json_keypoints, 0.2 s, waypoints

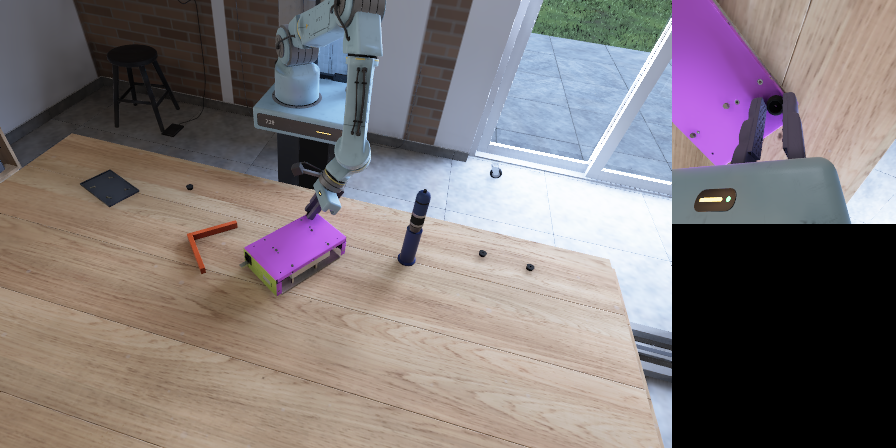R 520 194 83, 27 -46 -85, -87 -50 -1, 19. Base. Camera 1325 427 825, -71 -14 -69, -26 96 7
{"arm": {"points": [487.4, 249.0, 184.4, 536.6, 204.0, 82.7, 502.8, 184.6, 82.4]}, "base": [0.0, 0.0, 0.000]}

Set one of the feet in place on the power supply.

{"arm": {"points": [487.7, 249.1, 184.4, 534.0, 202.5, 82.7, 505.7, 186.2, 82.5]}}
